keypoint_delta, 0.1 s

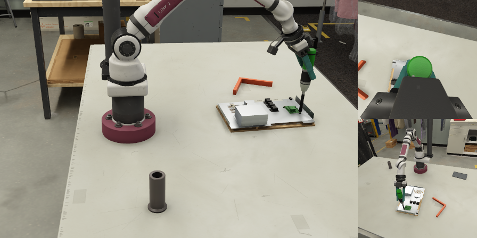R 437 575 1430, 48 87 12, 24 0 -97, 33. Camera 1496, 1 47 89, 100 -2 0

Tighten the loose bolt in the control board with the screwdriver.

R500503500502501492497501511
